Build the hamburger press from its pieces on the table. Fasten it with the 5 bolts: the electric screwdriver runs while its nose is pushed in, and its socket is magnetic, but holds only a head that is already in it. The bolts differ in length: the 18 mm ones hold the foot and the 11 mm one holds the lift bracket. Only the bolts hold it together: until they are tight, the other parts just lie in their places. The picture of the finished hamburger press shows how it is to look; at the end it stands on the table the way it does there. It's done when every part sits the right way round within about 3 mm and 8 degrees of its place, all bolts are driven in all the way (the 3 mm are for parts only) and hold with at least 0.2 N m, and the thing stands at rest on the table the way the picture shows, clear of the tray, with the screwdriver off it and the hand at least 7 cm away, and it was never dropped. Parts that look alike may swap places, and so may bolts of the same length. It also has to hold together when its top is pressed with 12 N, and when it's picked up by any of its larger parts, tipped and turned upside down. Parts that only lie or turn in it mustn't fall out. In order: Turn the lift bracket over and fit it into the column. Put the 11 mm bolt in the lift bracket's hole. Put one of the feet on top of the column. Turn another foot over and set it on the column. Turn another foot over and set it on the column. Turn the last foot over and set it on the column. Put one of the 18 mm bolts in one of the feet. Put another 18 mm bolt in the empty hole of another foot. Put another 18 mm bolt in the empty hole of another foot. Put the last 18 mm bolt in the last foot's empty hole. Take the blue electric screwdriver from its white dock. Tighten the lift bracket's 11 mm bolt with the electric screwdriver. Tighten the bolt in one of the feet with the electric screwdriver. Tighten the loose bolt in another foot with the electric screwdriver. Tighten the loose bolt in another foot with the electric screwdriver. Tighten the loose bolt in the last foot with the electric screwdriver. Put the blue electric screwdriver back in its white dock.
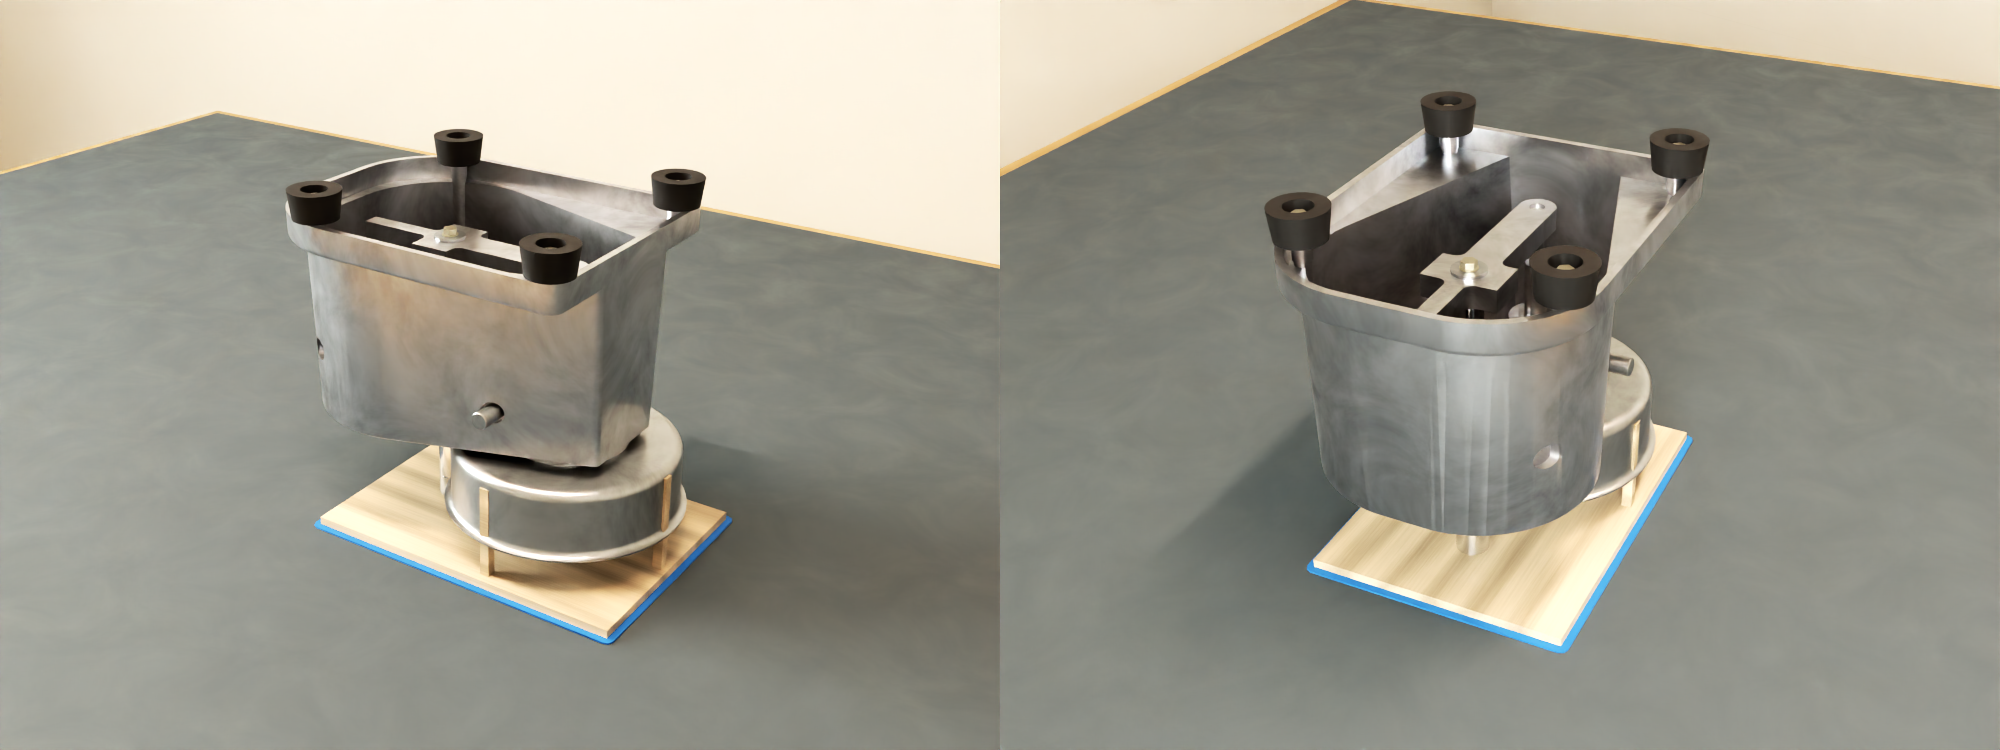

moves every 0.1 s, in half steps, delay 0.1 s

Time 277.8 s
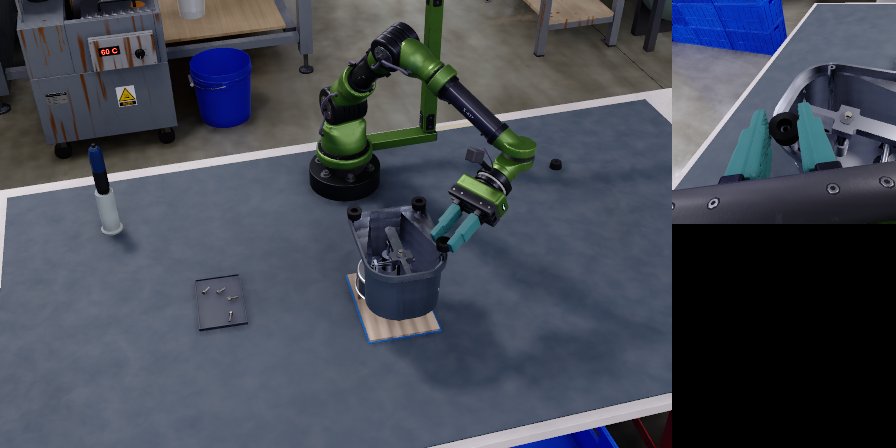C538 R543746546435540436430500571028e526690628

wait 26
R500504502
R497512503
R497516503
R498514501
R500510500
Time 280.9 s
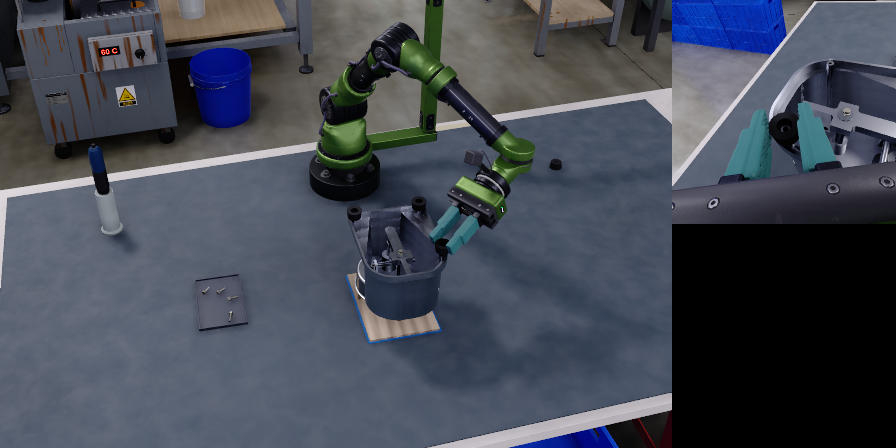C538 R542748547435540436430500571028e526690627

R500506500
R500504500
R500506500
R500506500500500502514
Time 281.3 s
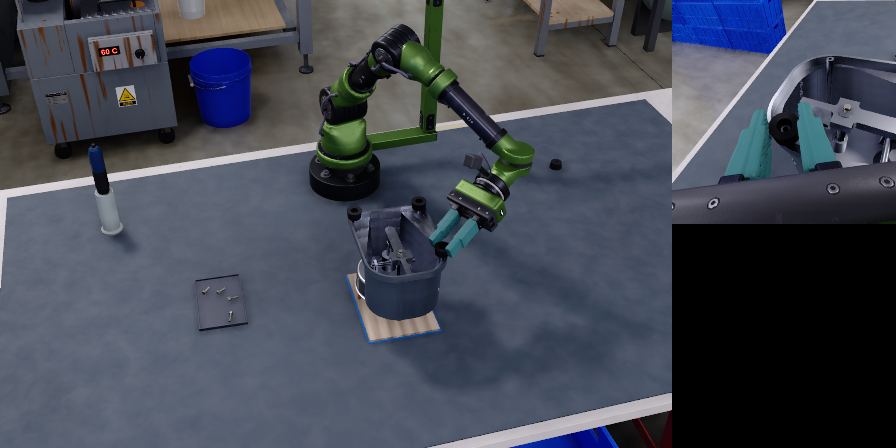C538 R542749547435540436430500571028e526691627

R500502500500500502511
R500500500500500500500
hold
hold
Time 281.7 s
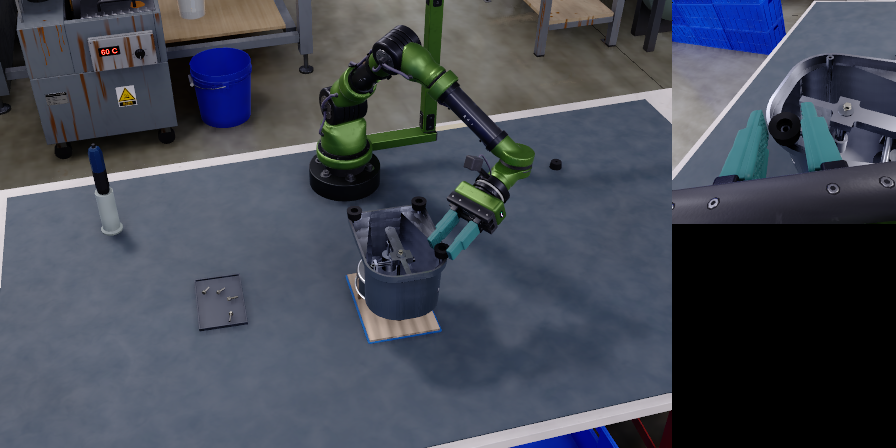C538 R542750547434540436430499571040e526691627

hold
hold
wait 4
Re541490541
hold
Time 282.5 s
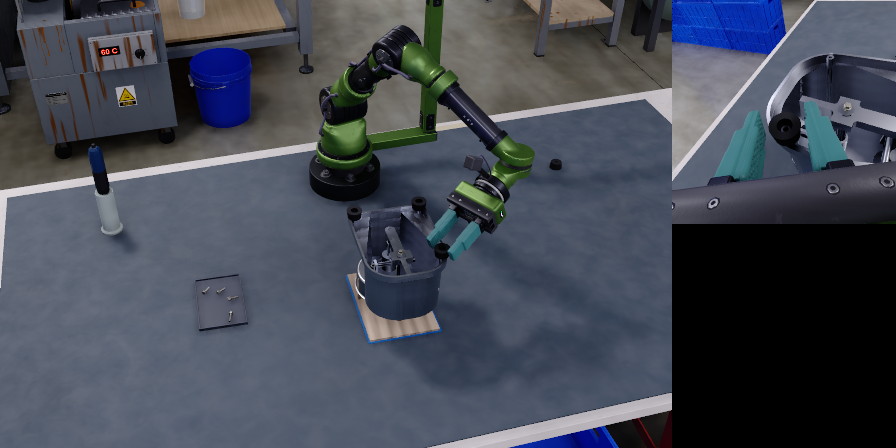C538 R542750547434540436430499571039e526691627

hold
hold
hold
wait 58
R500496500
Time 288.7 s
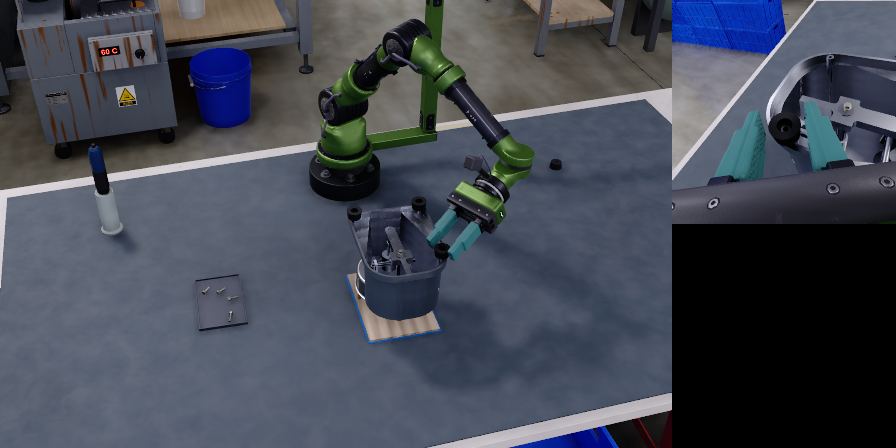C538 R542750547434540436430499571039e531690632

R500482500
R503466505500500498500
R512456519504502493500
R525456539505502487500
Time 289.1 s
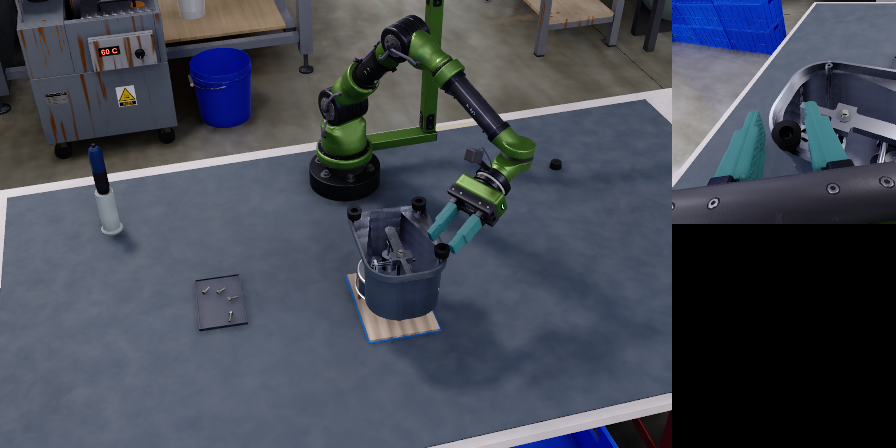C538 R543745548435541436430500571039e531688633

R542466564506502483500
R552480583509504480500
R557490588509504480500
R557498588509504480500
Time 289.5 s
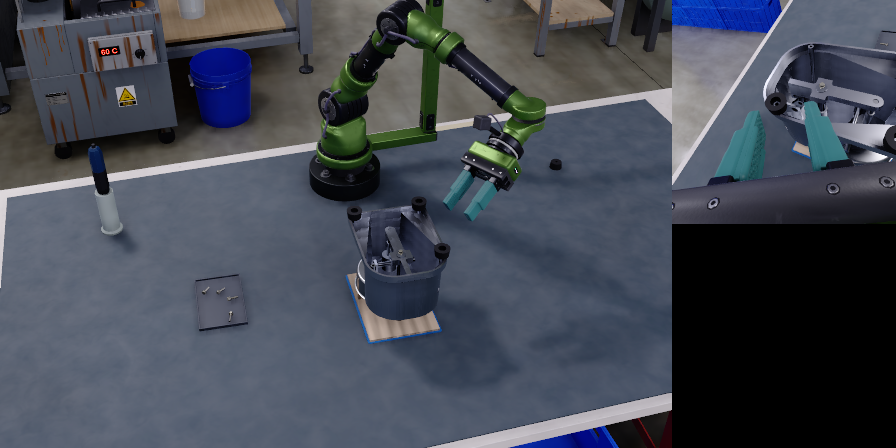C538 R552738563440553440432505573039e529683641

R556504590509506480500
R556508592509506480507
R556508590509506480500
R557506588510506478500
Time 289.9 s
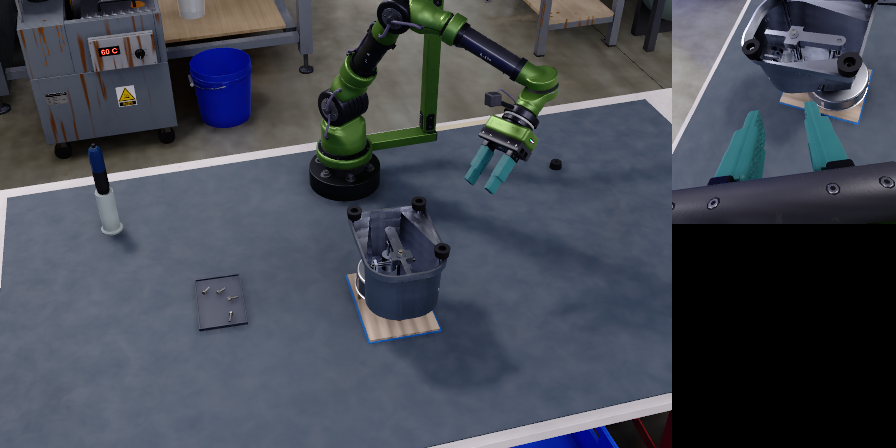C538 R565739583447566446436510576039e529680647

R557512588512506478500
R557518588511506480500
R555518588511506480500
R554518589511506480500
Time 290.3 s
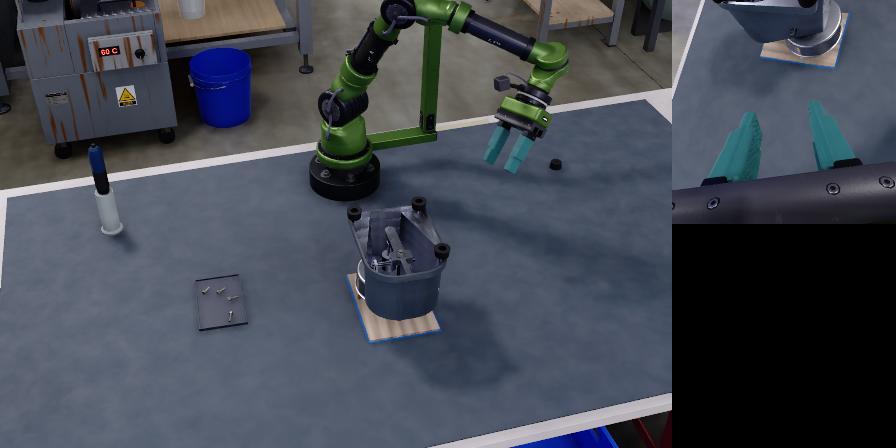C538 R577742602457577454441514579046e530679651

R556520590511508480500
R556524590513508481500e515506499
R554524591513506481500
R551522593511506480500
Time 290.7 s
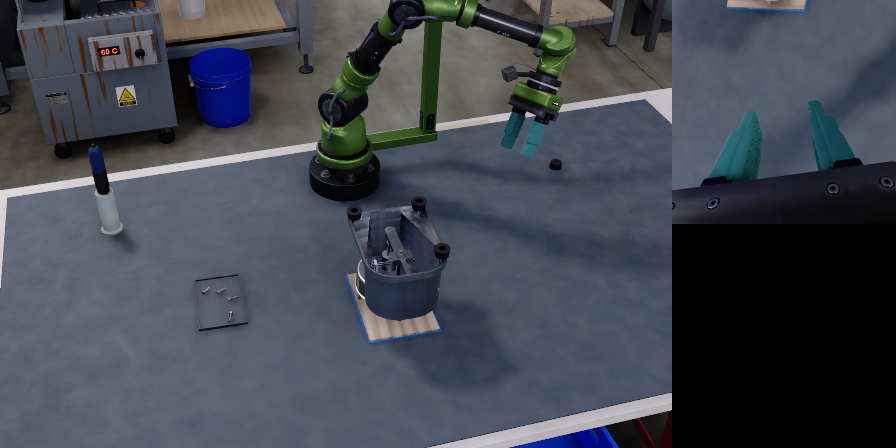C538 R589747622466587463448515584046e533680653

R556526592511508480500
R557532586513508481500
R554538583513508481500
R552542583513508481500
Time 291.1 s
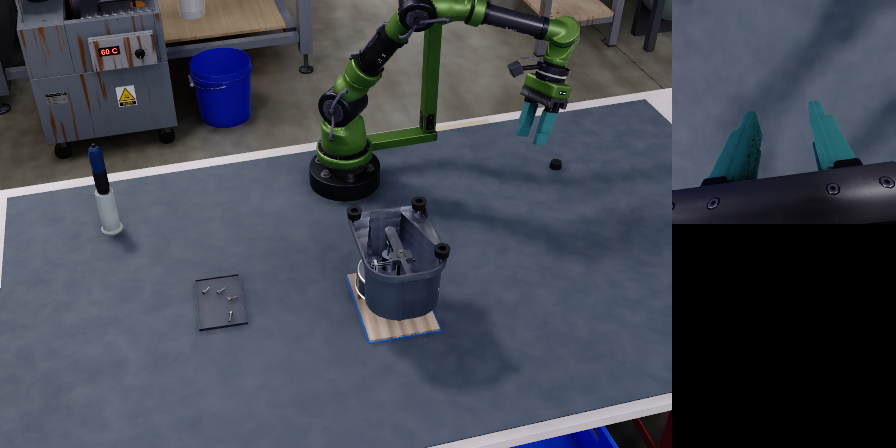C538 R601753642478593472455515588046e538682654

R554544583513506481500
R554544583515506481500
R554546581515508481500
R553548579515508481500
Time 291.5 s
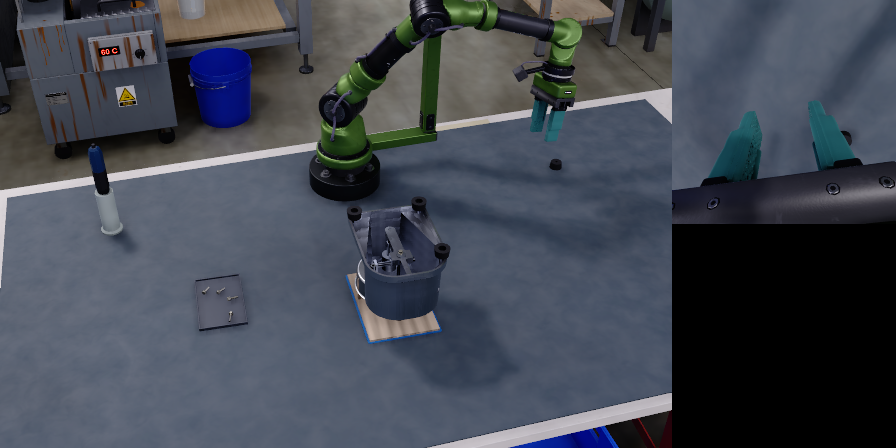C538 R613763660490598483462512592046e544686655

R553552577515508481500
R550560572514508483500
R543572566514508483500e536536494
R536578554513506482500
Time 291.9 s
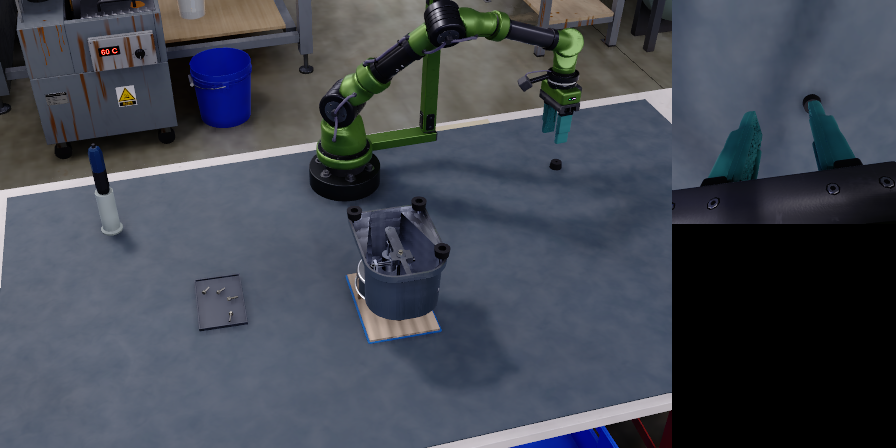C538 R624775677501600494469506595046e552692656

R524572535512506484500
R515560522512506486500
R509546513509504490500
R505532505
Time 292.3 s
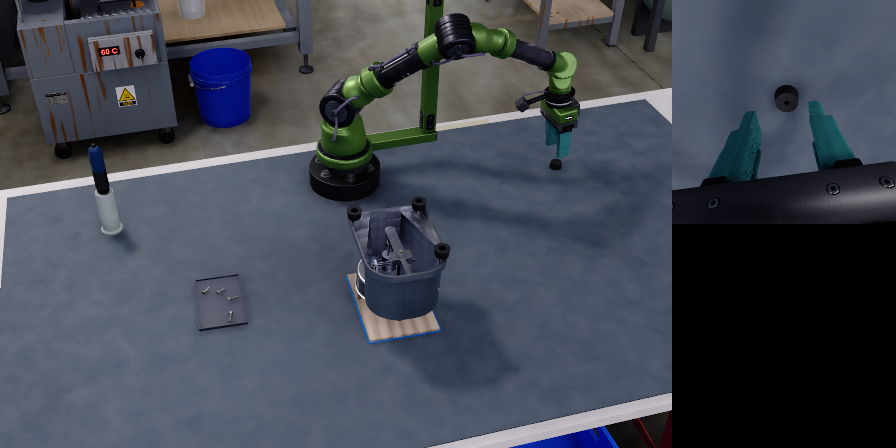C538 R628789685512599503474501597046e558699654

hold
R500504500500500498500
hold
hold
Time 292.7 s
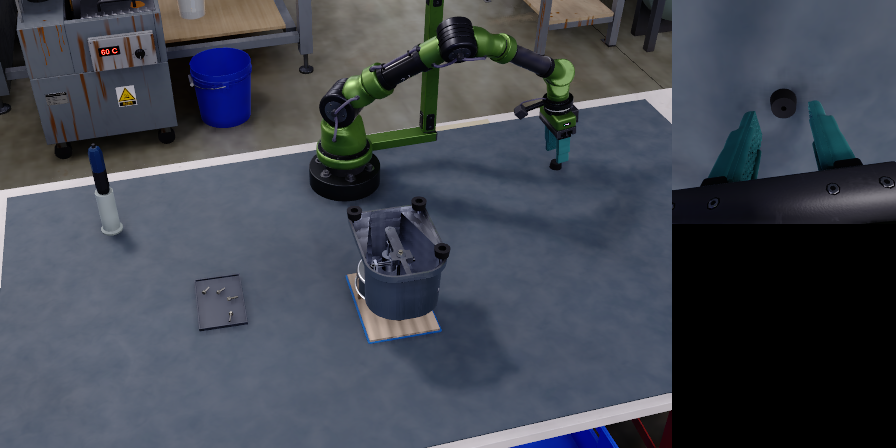C538 R629792685514599504475500597046e559700654

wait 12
R500500500500500500496
R498508500
R498520500
R498528500500500500506
R500528500
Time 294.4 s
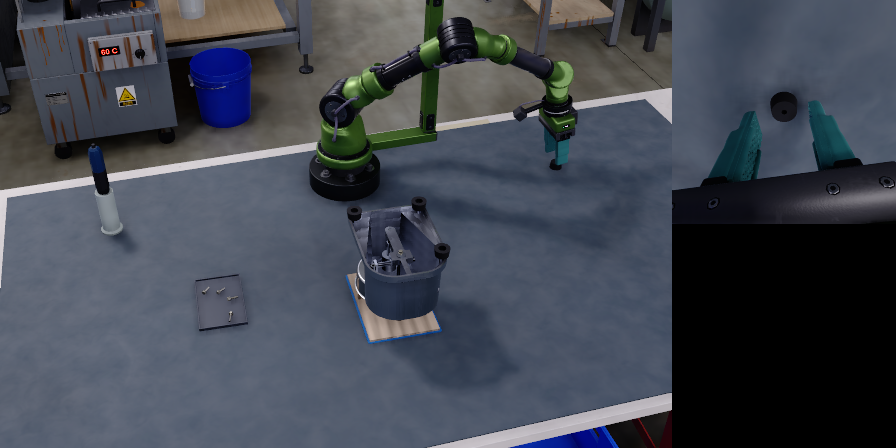C538 R628794685514599504475500597046e559701654

R498522500
R500516500
R500512500
R500508500500500500460
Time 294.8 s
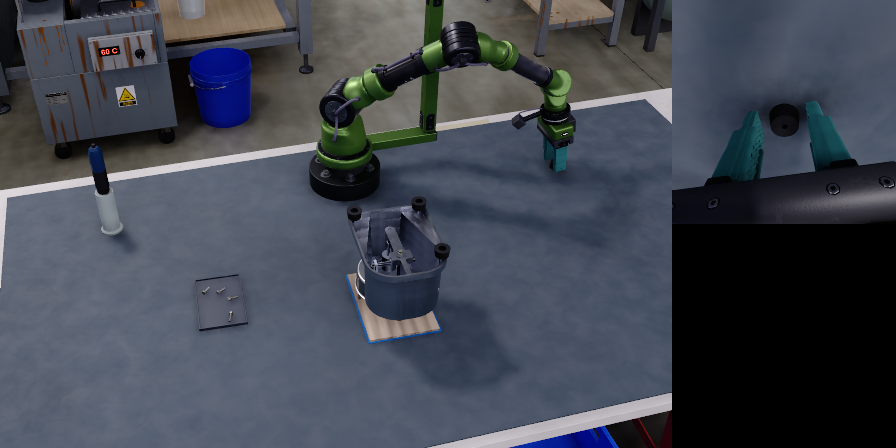C538 R628799685514599504475500597042e561703654

R500504500500500500460
R500502500500500500460
hold
hold
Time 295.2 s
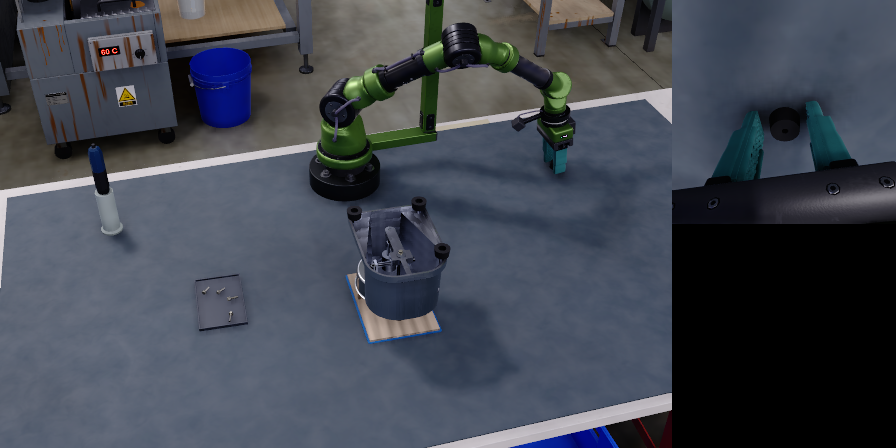C538 R628800685514599504475500597042e561703654

R500500500500500500468
hold
hold
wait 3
Re498486526
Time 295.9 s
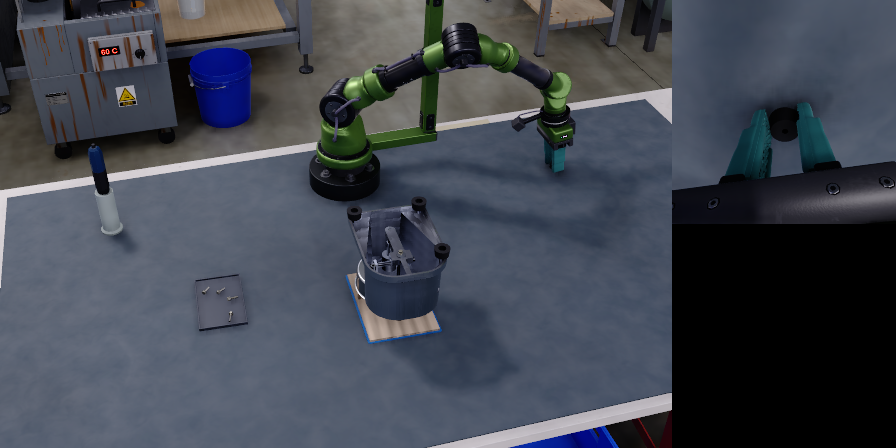C538 R628801685514599504475500597027e561703654

hold
hold
hold
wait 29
R499490498506506501500
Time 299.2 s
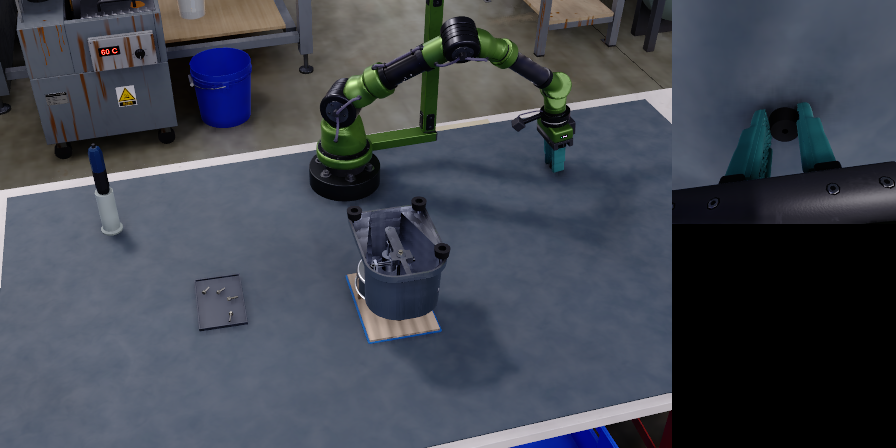C538 R628801685514599504475500597027e561701657

R495478495511512505500
R488466489518520509500
R478460480528530513500
R466460469535538519500
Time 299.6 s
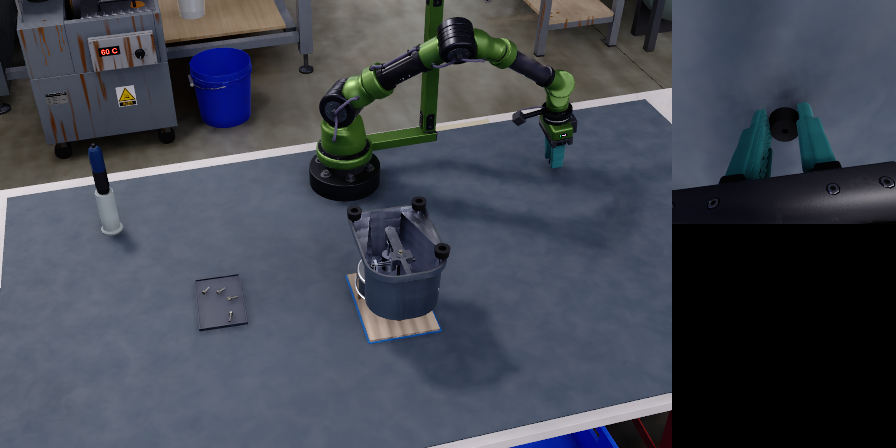C538 R626795683510599513487488598027e558700653

R456466460537544526500
R449472455538546530500
R448478452539544532500
R448486452538542536500
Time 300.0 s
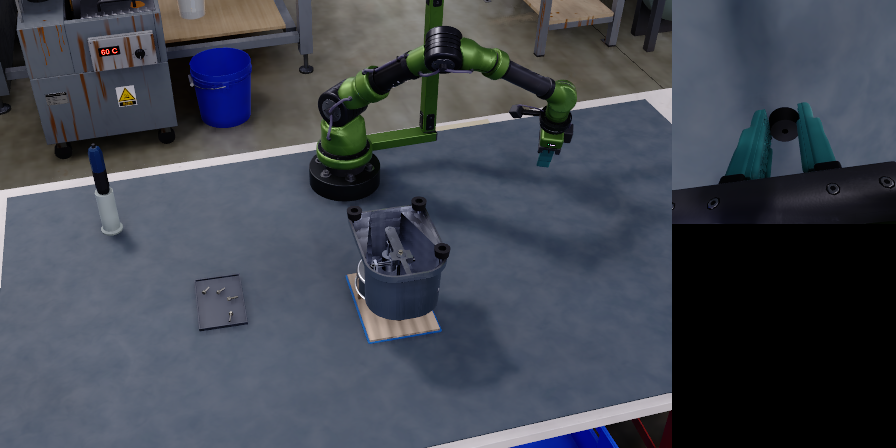C538 R617788674500592538523463590027e550698640

R448492452536542540500
R448498450533540543500
R449502448532538547500
R447506448531534549500
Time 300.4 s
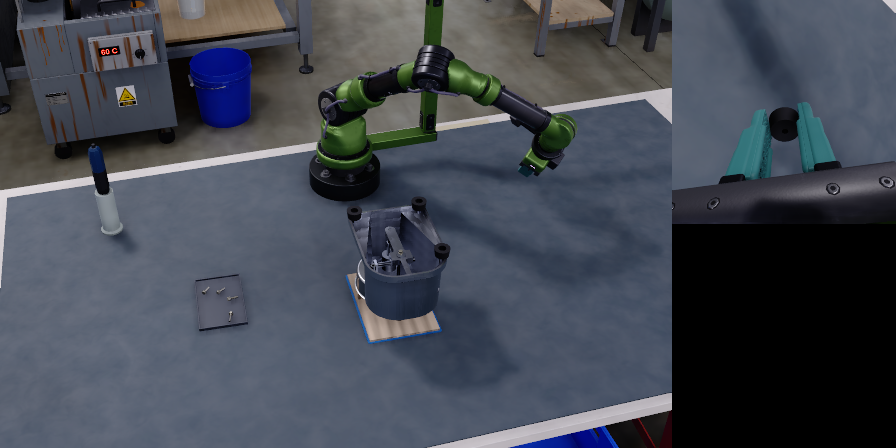C538 R605786663490577563561455565027e544702628

R445512447531532551500
R447516448530530553500
R450518451528526554500
R457524458523520549500
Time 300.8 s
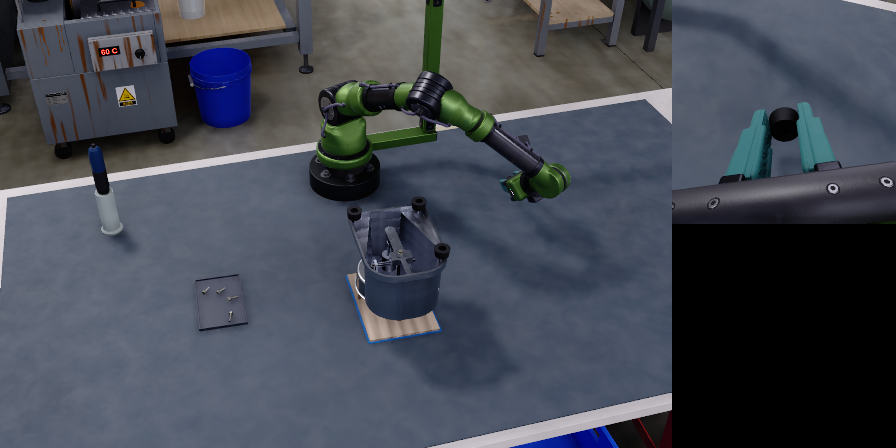C538 R594789651482554582589473538027e542712619

R466526469519514542500
R480524483515510532500
R490522491511506523500
R495516497505502512500
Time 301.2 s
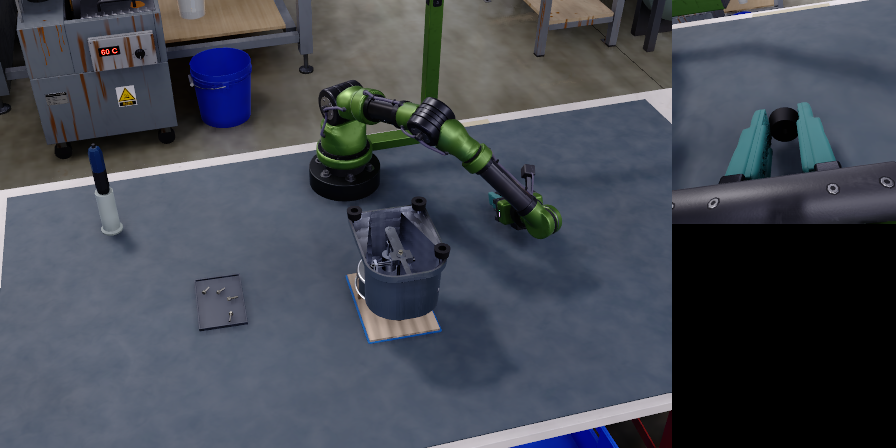C538 R588794646477536590597496526027e543723613

R498510500501502504500
R500506502
R500506500500500500515
R500504500
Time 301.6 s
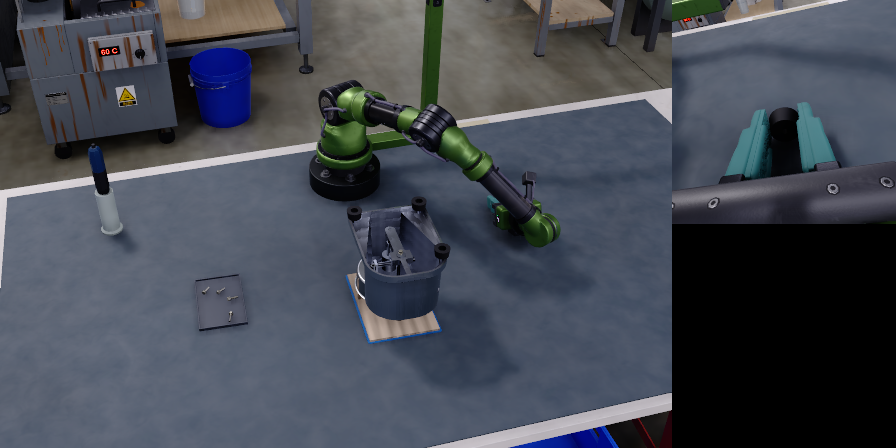C538 R587796645477534591597499525027e544727613

hold
hold
hold
hold
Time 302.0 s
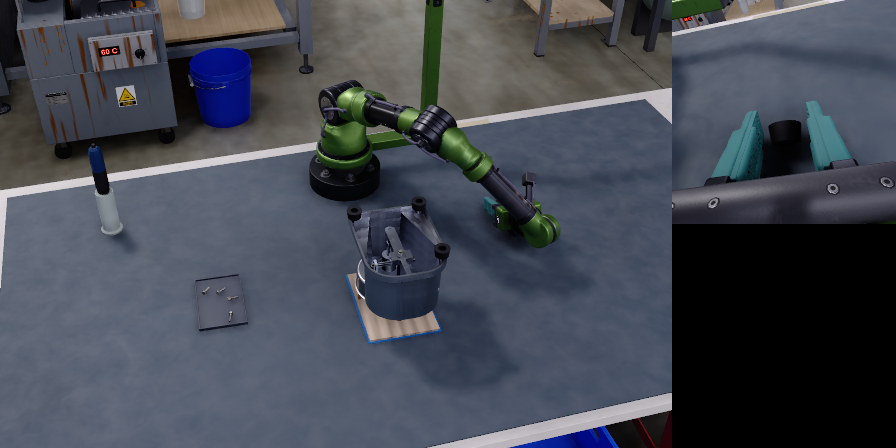C538 R587797645477534591597499525042e544727613

hold
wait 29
R500500500498500500500
R502500500490500498500
R502498500481500495500
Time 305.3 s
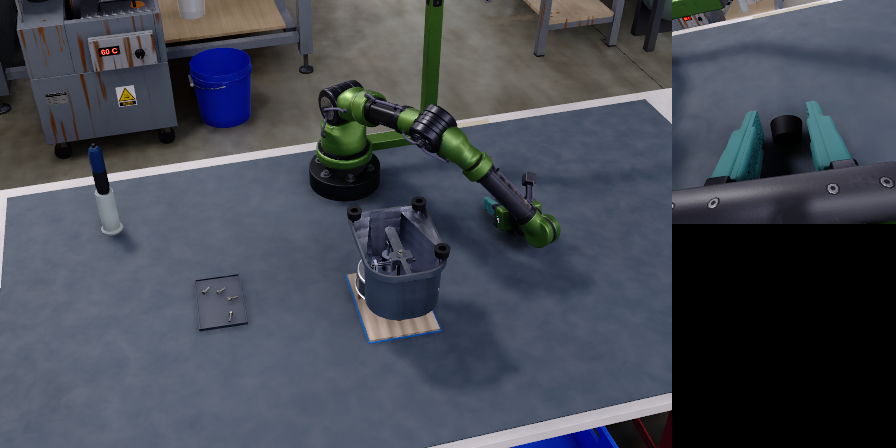C538 R587797645477535591597499525042e544727613

R502494499467500492500
R501492496455500491504e484416531
R500492498445500489500
R500492498438500485500
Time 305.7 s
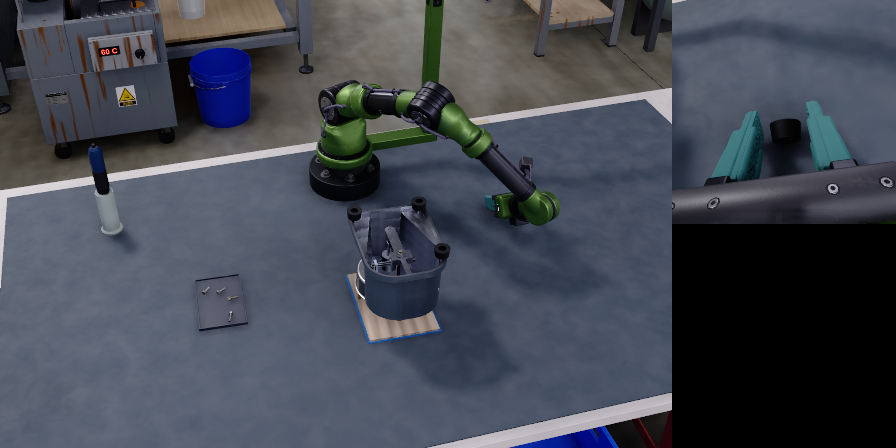C538 R587796645479556580597500525042e542714617

R500490498434500484500
R502488499434502484500
R502488499434502484500
R500490498434500484500
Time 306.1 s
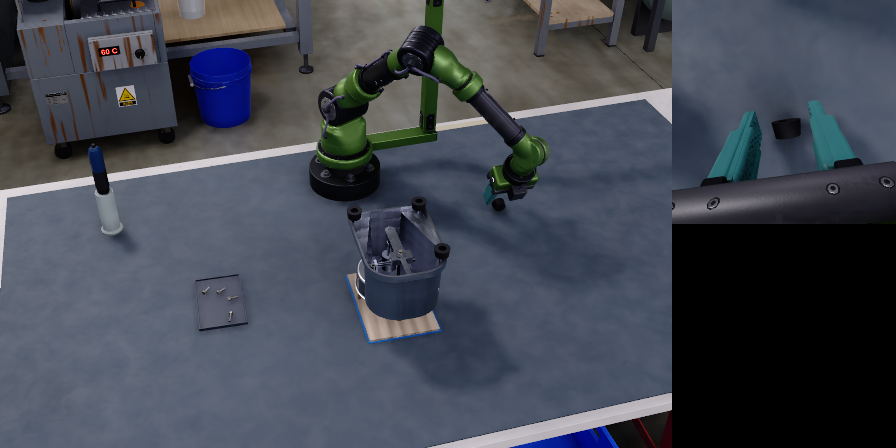C538 R588794645488589544597501524046e537692634

R500494500436500484500
R498496501440500485500
R498500501448500487500
R500504500457502490500e502490550
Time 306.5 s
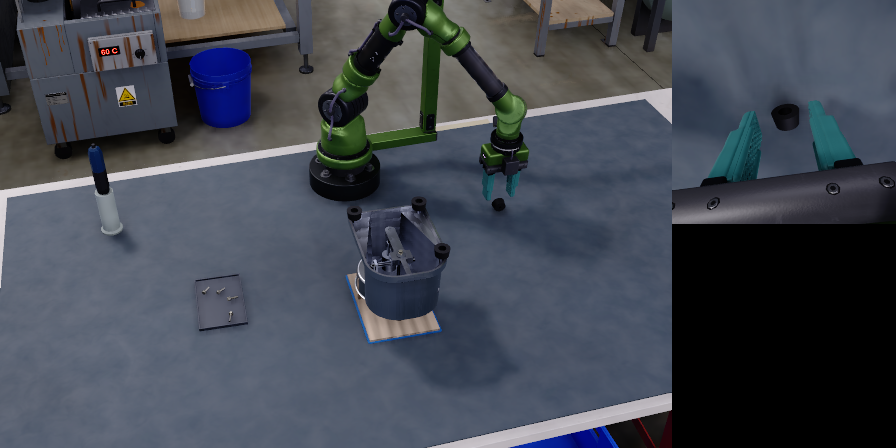C538 R587792645500600498597501524046e534680655

R502504499471502493500
R502504499483500494500
R502502500490500498500
hold
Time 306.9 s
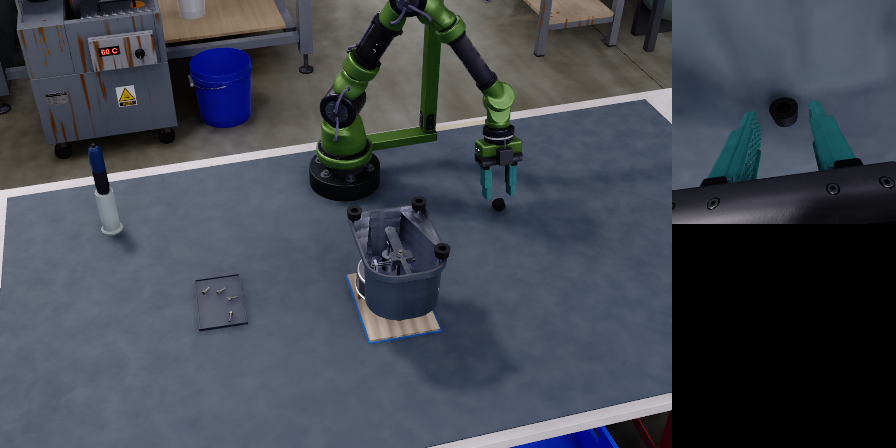C538 R587793645507597475597500523046e534678663

hold
hold
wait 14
R500502500500500500496
R499512498
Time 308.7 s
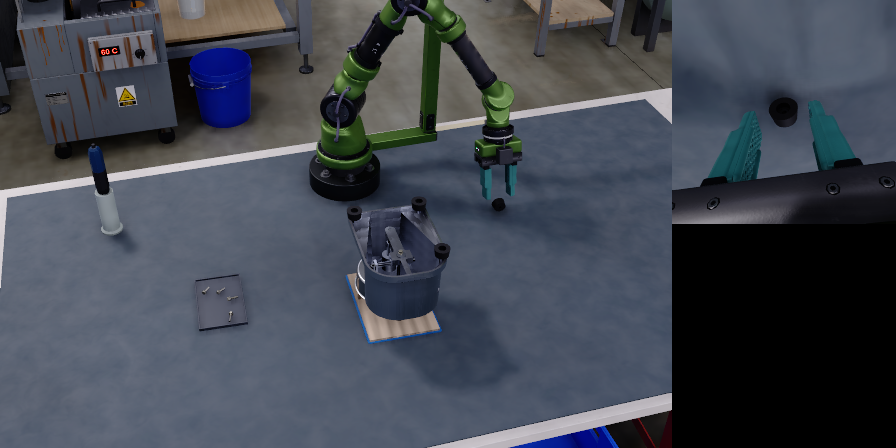C538 R588793645506596473597500523046e535678664

R499524496500502498500
R500524498500502498506
R500518500
R500512500
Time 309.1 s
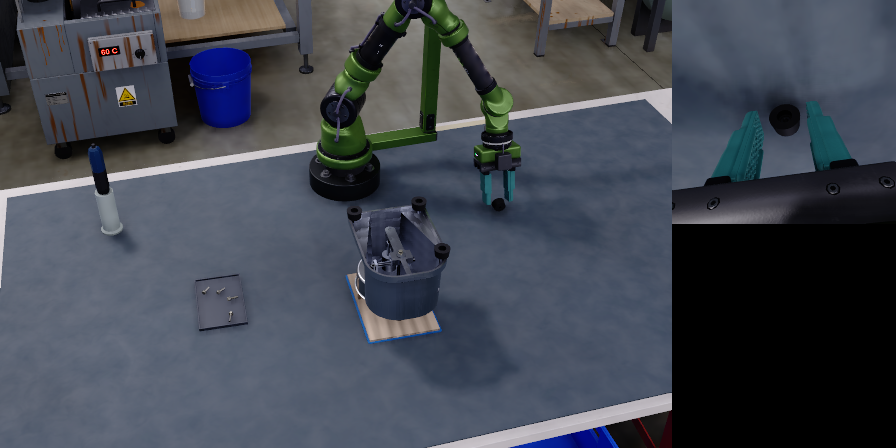C538 R587797645507596473597499522042e537680663

R500508500500500500460
R500506500500500500460
R500502500500500500460
R500500500
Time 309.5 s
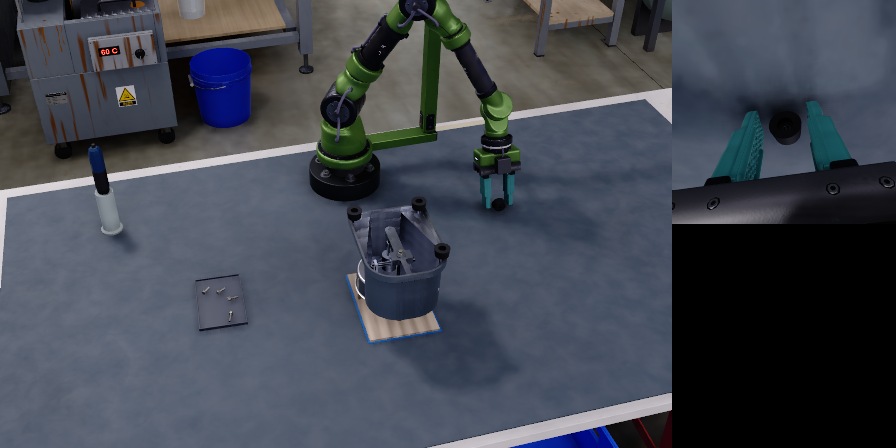C538 R587799645507596473598499522041e539681663

R500500500500500500471
hold
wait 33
R500498500
R500486498502502499500
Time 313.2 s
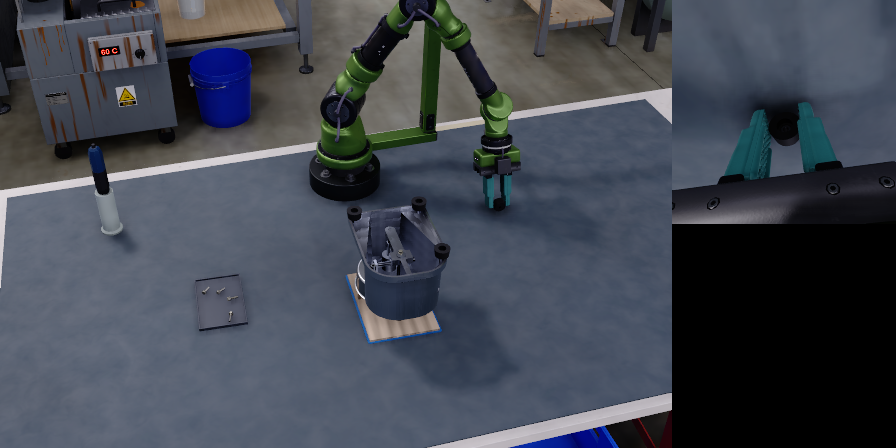C538 R587799645507596473598499522028e539681663

R499468496503504495500
R498446491505510489500
R497430487508516483500
R501420471511520480500
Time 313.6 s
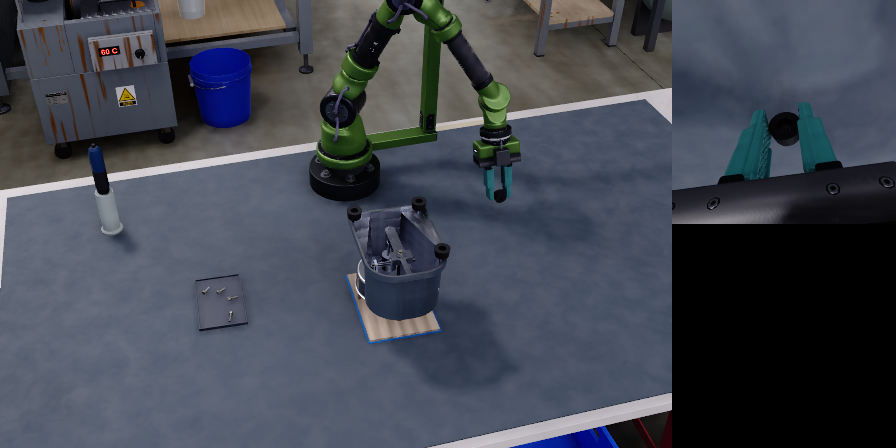C538 R587790643511596476598493517028e532677663

R503416455514522477500
R500420440516524475500
R496428431516524477500
R491438426516522477500
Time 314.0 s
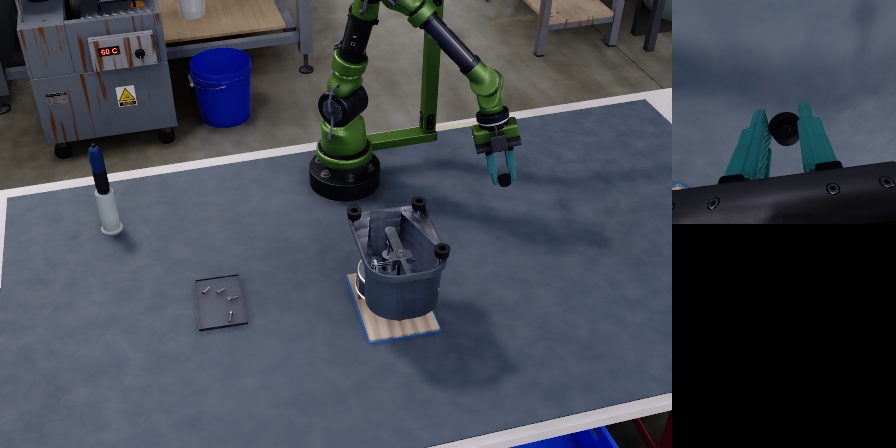C538 R587773633525595483597475498028e516672665

R488444425516522477500
R483448420518522478500
R482450415520522478500
R476456412519522480500
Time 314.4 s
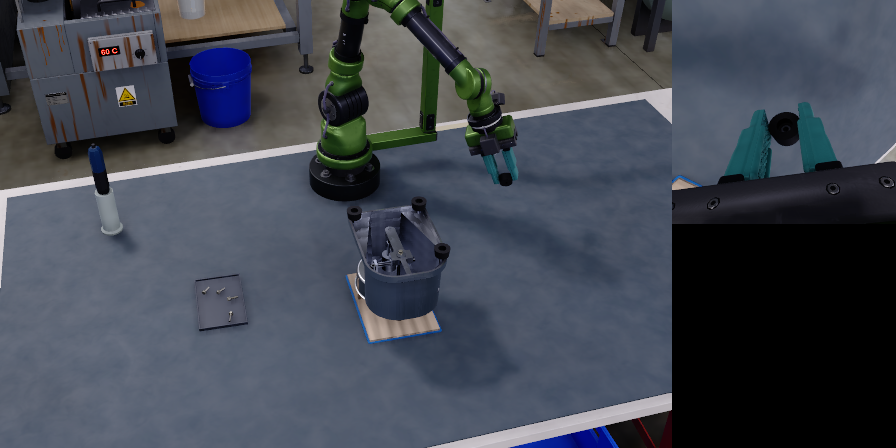C538 R584760616538592491589460477028e510671665

R470462412521522480500
R465464415521520480500
R460466418521520480500
R454470421523520481500
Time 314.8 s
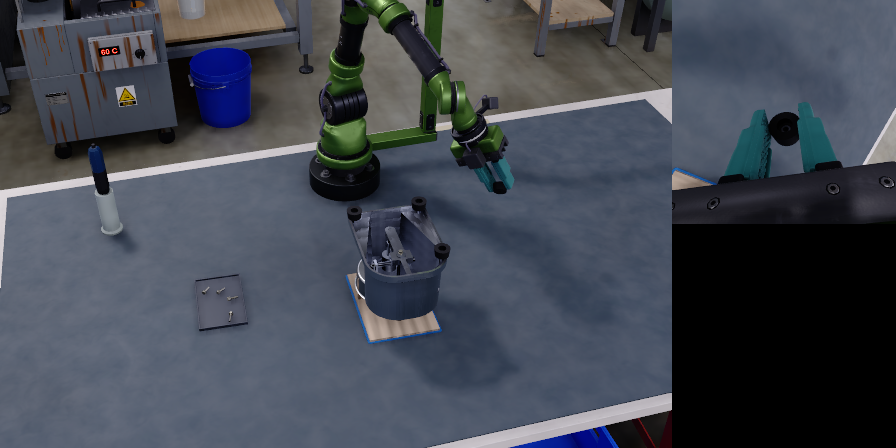C538 R577752597551586498577453457028e509671659

R448474426523520481500
R445476429525520481500
R441476428525520481500
R440476426527518484500
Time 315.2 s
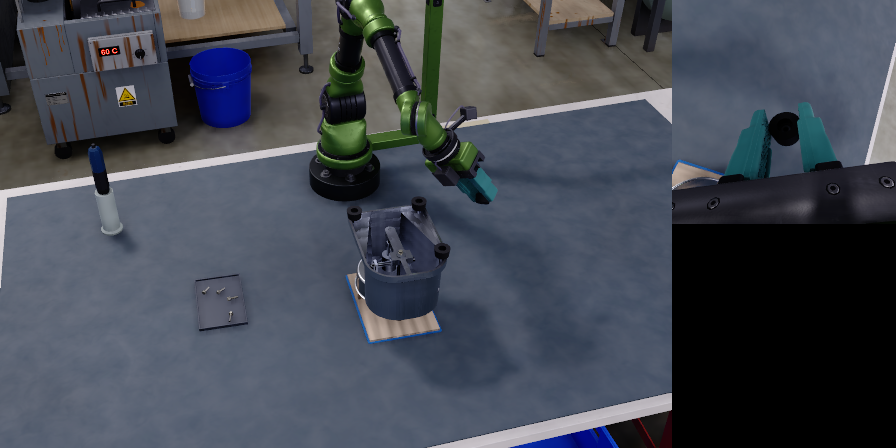C538 R566746580563578505562453437028e508674649

R440478426527516484500
R433482428527516484500
R428482431529516484500
R423486436529516484500
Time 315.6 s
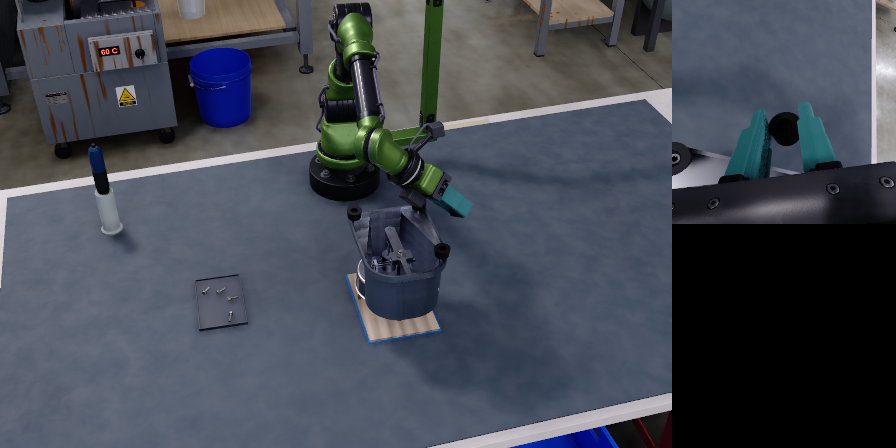C538 R551741564573568511548461421028e505680634

R422490442529516484500
R418492447530514485500
R416494448530512485500
R415500452530512485500
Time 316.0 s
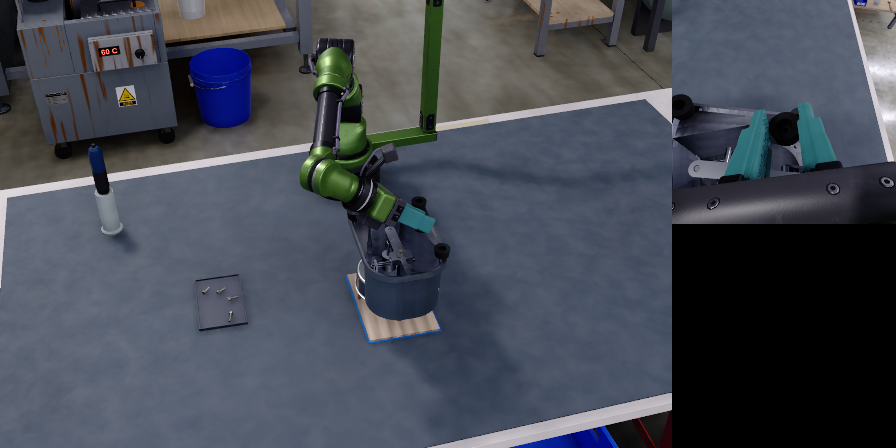C538 R534739551581556517535476410028e497691620

R419506460530512485500
R431518469528510488500
R446526476525506490500
R465528485518504492500
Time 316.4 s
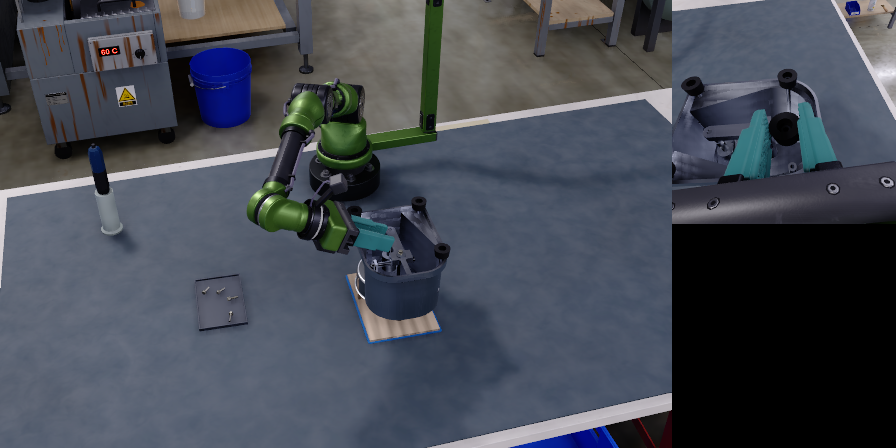C538 R517741543588543521527494404028e485709608

R480524491512504495500
R493512496
hold
R500502500
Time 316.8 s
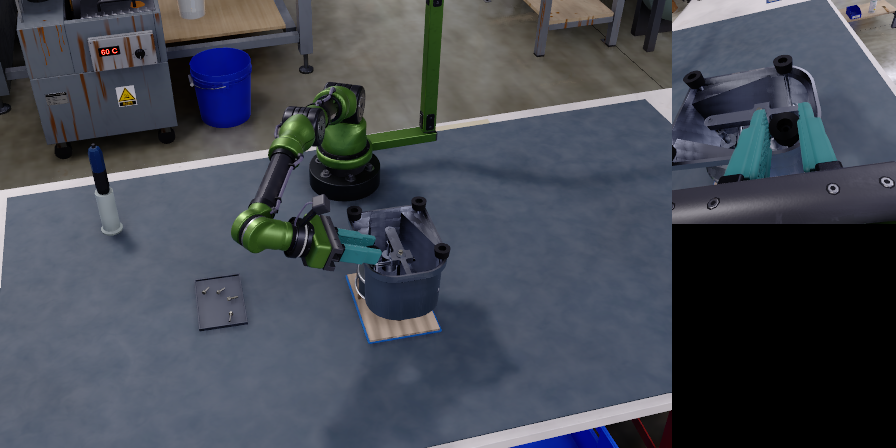C538 R513745541589539523524500403028e481719604

hold
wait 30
R502508500
R504518501
R503518503
